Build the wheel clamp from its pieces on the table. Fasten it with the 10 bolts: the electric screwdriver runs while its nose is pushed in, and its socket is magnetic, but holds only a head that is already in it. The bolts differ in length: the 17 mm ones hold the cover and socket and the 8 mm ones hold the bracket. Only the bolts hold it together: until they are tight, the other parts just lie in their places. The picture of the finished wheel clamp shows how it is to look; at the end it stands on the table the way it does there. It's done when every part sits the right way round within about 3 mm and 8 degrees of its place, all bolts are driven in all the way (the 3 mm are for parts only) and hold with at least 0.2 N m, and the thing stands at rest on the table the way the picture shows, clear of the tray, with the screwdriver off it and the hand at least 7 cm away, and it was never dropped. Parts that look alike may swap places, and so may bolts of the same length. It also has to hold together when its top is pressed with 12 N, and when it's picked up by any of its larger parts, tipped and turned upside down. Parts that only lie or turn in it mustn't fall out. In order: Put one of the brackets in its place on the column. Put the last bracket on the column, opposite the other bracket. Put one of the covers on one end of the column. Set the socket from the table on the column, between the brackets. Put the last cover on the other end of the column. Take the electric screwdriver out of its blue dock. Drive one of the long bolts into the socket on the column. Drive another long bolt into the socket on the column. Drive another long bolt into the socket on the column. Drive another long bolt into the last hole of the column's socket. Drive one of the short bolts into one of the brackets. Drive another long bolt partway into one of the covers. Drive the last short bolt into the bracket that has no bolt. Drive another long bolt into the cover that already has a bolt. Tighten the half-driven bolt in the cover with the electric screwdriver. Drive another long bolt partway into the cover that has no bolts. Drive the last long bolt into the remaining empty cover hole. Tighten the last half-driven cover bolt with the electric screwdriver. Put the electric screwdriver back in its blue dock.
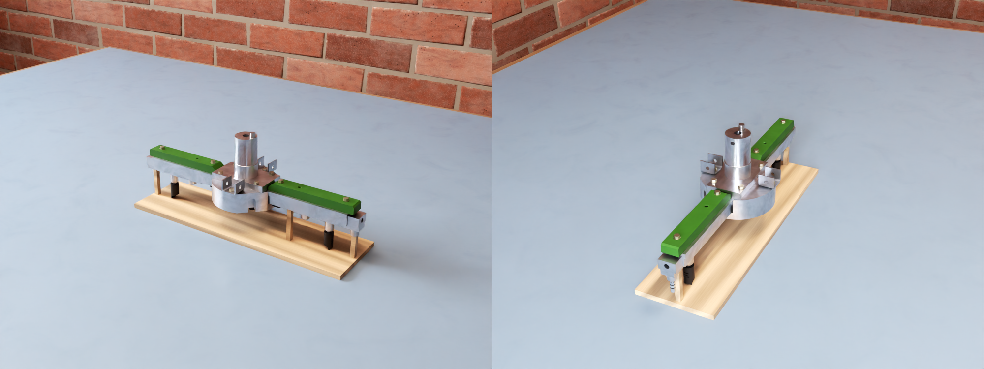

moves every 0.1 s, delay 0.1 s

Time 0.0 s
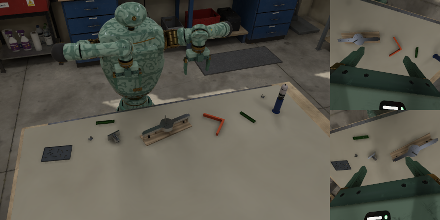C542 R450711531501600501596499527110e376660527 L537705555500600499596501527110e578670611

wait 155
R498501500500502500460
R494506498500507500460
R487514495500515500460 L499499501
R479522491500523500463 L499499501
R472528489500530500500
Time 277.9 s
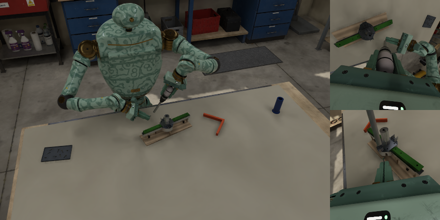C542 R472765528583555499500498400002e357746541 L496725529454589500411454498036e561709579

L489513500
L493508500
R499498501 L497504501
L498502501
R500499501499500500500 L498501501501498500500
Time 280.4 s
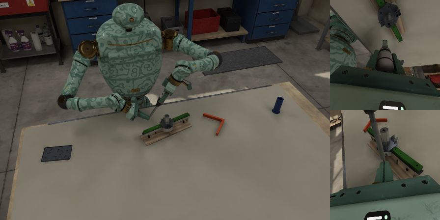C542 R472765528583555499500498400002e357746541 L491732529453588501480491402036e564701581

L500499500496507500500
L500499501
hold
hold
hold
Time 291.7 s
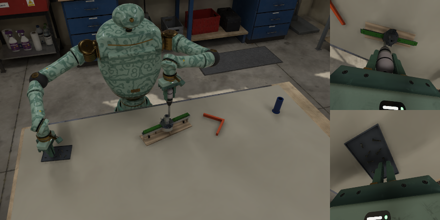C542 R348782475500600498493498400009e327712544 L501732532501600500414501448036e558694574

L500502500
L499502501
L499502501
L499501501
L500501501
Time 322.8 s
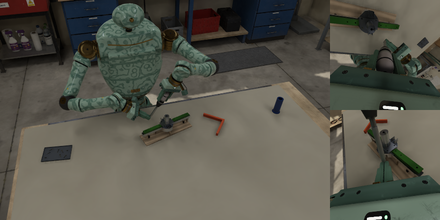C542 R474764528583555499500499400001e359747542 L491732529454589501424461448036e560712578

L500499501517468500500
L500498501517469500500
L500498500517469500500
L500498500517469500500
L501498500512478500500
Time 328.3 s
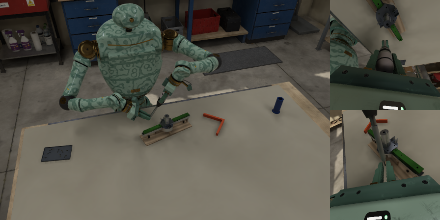C542 R474764528583555499500499400009e359747542 L491732529454589501473487405036e563704580

R496497500 L501497500
R491494500501501500500 L503493500499501500500
R482493496507505502500 L504490498497506496500
R473494492515511505500 L504490495494513491500
R464498487524518507500 L502491490492521485500
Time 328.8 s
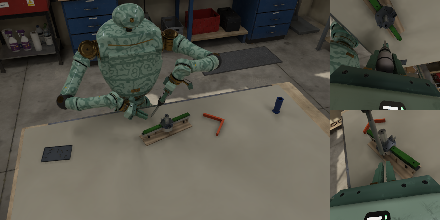C542 R468762527582557499495506400009e355746542 L493730528457590501466486407036e563703579

R458504483532525509500 L502490485490528480500
R455508481536530511500 L502490484491531479500
R455508480536533512500 L502491485493531480500
R456507479534534512500 L502497488495526483500
R457506479531534511500 L501505490497518488500
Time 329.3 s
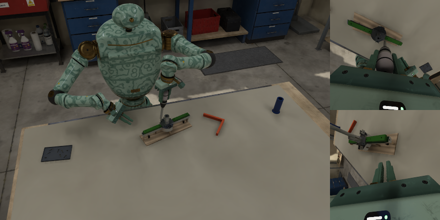C542 R446765518570571499446552434009e344741546 L494726520491600501422494438036e552692568

R456506479530535511500 L501510494499510493500
R455506478529537512500 L500510499
R454506478528539512500 L500506501
R454508478527540512500
R454508478525542512500 L500499501
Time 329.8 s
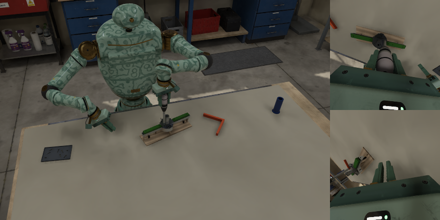C542 R422769507554584499416553513009e335735548 L494730518500600500414500448036e548693564

R455507478523543512500
R456506479521544512500
R456506480520544512500
R456505480518545512500
R456505480516546512500
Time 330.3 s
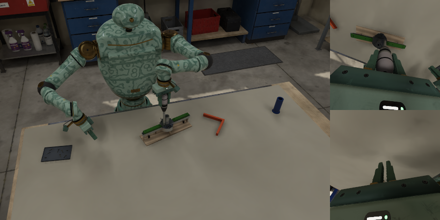C542 R399772497535594500451518585009e332730549 L494730518500600500415500448036e548694564

R454505480514548512500
R454505480512548512500
R453505479510547512500
R453505478508548512500
R454506478505547511500e502494494
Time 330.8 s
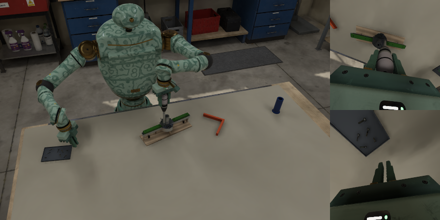C542 R376774486515599501533494594009e331726547 L494730518500600500415500448036e548694564

R457507479504545511500e502491492
R465510483502537510500
R477513489501525507500
R488513495500513504500
R496510499
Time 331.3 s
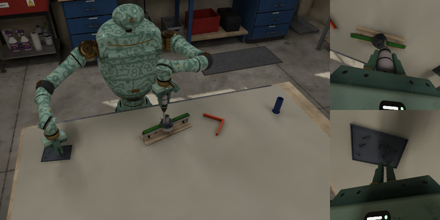C542 R359779477501600502584498555009e332725544 L494730518500600500415500448036e548694564

R499506501499501501500
hold
hold
hold
hold
hold
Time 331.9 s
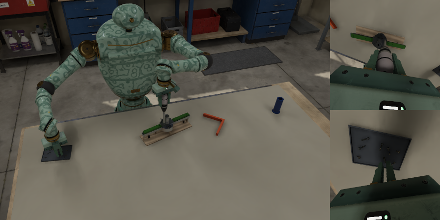C542 R359782477500600501585500553009e333726544 L494730518500600500415500448036e548694564

hold
hold
hold
hold
hold
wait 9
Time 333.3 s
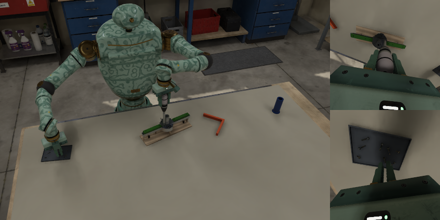C542 R359782477500600501585500553009e333726544 L494730518500600500415500448036e548694564

hold
hold
hold
hold
hold
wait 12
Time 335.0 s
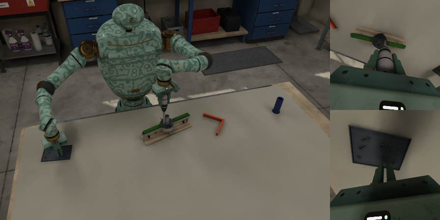C542 R359782477500600501585500553009e333726544 L494730518500600500415500448036e548694564

hold
L500499500
L501501500
L501502500
L500502501
L499502501
L499502501
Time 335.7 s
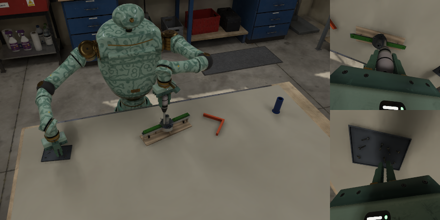C542 R359782477500600501585500553009e333726544 L495731518500600500415500448036e548695564

L499502501
L500502501
L500502501
L500502501e499506500
L499501501
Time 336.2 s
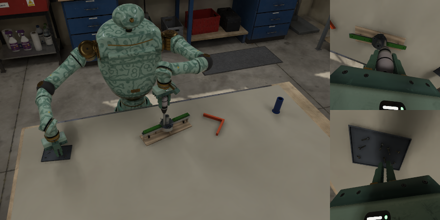C542 R359782477500600501585500553009e333726544 L494734518500600500415500448036e548696564

L499502501
L500502501
hold
L500499500
hold
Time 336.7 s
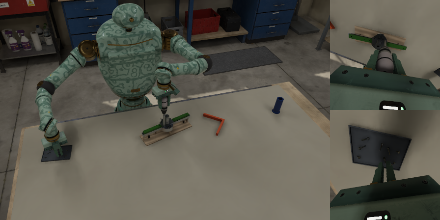C542 R359782477500600501585500553009e333726544 L494735518500600500415500448036e548698564

hold
L500499501
hold
hold
hold
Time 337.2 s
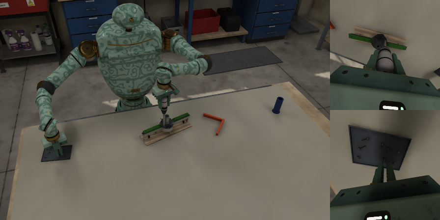C542 R359782477500600501585500553009e333726544 L494735518500600500415500448036e547698564

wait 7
L500500501
L500502501
L500504501
hold
L500502500
hold
hold
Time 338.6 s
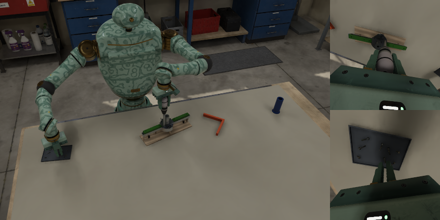C542 R359782477500600501585500553009e333726544 L494735518500600500415500448036e548698564

hold
hold
L500502501e502495501
L499502501
L500503500
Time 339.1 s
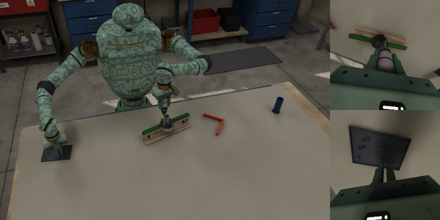C542 R359782477500600501585500553009e333726544 L495735518500600501415501448036e548697564

L500503500
hold
L500503500
hold
hold
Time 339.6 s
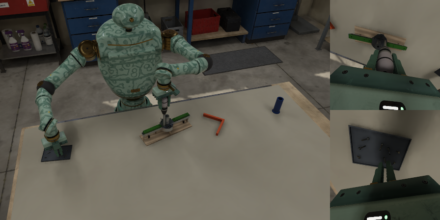C542 R359782477500600501585500553009e333726544 L494735518501600500414501448036e548697564

hold
L500503500
hold
hold
L500503500
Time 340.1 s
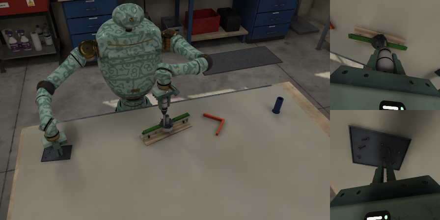C542 R359782477500600501585500553009e333726544 L494736518500600500415501448036e548697564

hold
hold
L500503500
hold
hold
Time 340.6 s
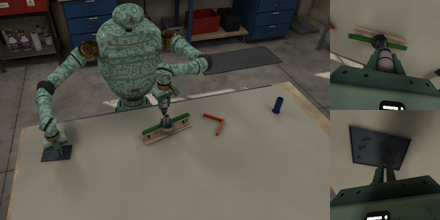C542 R359782477500600501585500553009e333726544 L494736518500600500415501448036e548697564

L500504500
R500501500500501500500
R500503501500503500500
R500505501500505500500
R500506501
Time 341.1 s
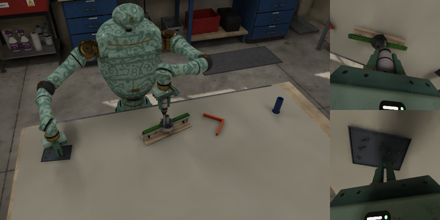C542 R359782477500600501586500551009e333726544 L494736518500600500415501448036e548697564

R500505500
R500504500
R500504501
R500503501
R501502500
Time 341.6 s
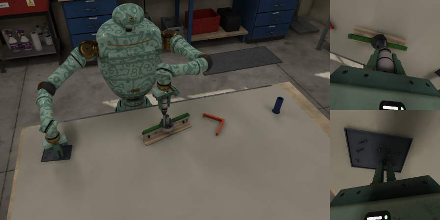C542 R358785477500600501587500549009e334728545 L494736518500600501415501448036e548697564

R500502500 L500504500
R500502500
hold
R500502499
R500500500
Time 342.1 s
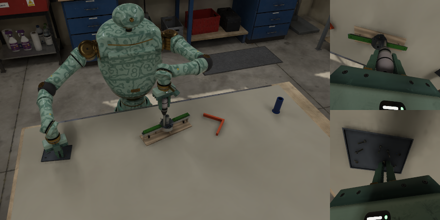C542 R359786477500600501587500549009e334728545 L494736518500600500415501448036e548697564

hold
hold
hold
hold
hold
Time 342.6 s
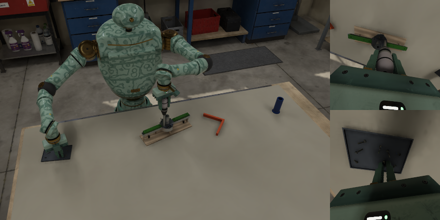C542 R359786477500600501587500549009e334728545 L495736518500600500415501448036e548697564

hold
hold
L500503500
hold
hold
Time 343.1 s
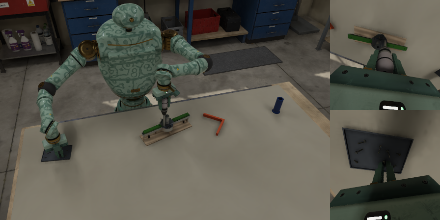C542 R359786477500600501587500549009e334728545 L495737518500600500415501448036e548697564

L500503500
hold
R500499499
L500503500
R501499498
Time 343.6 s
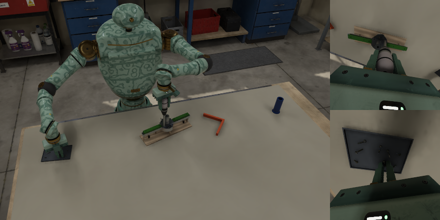C542 R359786477500600501587500549009e334728545 L495737518500600500415501448036e548698565

R501499498
R501500498 L500503500
hold
hold
R500499500500501500491
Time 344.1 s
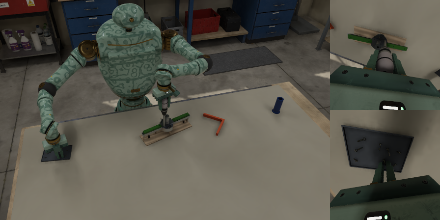C542 R359786476500600501587500549009e335728544 L495737518500600501415501448036e548698565

L500503501
hold
L500503500
R500499500
R500492500
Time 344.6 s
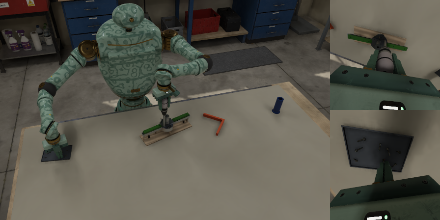C542 R359786476500600501588500548002e335728544 L495737518500600500415500448036e548698565

R500484500 L500503500
R500481501 L500503501499501500500
R499484501
R499490500 L500503500
hold
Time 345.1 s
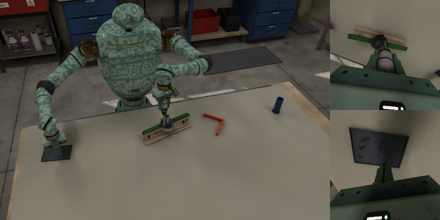C542 R359780476500600501588500548002e333725544 L494737518501600500415500448036e548698565

L500504500
hold
L500503500
hold
hold
hold
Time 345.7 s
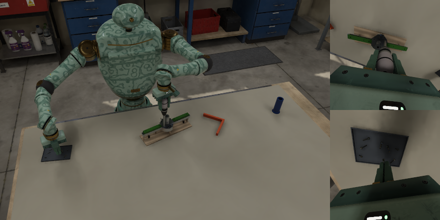C542 R359778476500600501588500548002e333724544 L494737518501600500414501448036e548698565

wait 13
R503499501500497499500 L500503500500499500500
R511499505500489497500 L500501500500496500500
R521498510499479495500 L500496500499493500500
R533498516498467493500 L500485500
R542496519497458490500 L501477501499499501500
R546495522495453489500 L501476503499504504500
